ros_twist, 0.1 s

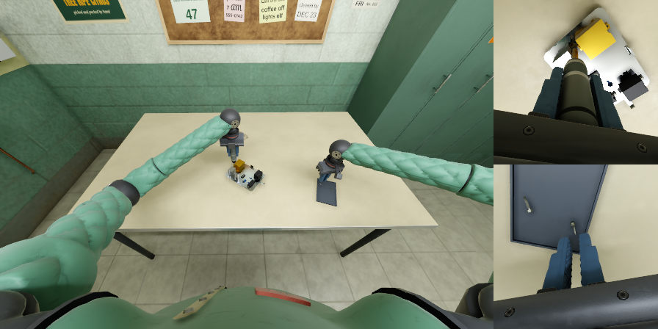R 657 -406 47, 2 1 -100, -13 99 1, 11. L 752 59 145, 4 0 -100, 0 -100 0, 29. Base. Head -1 47. Camera 141 -5 733, 67 -1 -74, -1 -100 0

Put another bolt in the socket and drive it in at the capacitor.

right_twist: {linear: {x: 0.000, y: 0.000, z: 0.000}, angular: {x: 0.00, y: 0.00, z: 0.00}}
right_gripper: {position: 0.011}
left_twist: {linear: {x: 0.000, y: 0.000, z: 0.000}, angular: {x: 0.00, y: 0.00, z: 0.00}}
left_gripper: {position: 0.000}
cmd_vel: {linear: {x: 0.000, y: 0.000}, angular: {z: 0.00}}
head: {pan: 0.00, tilt: 0.00}
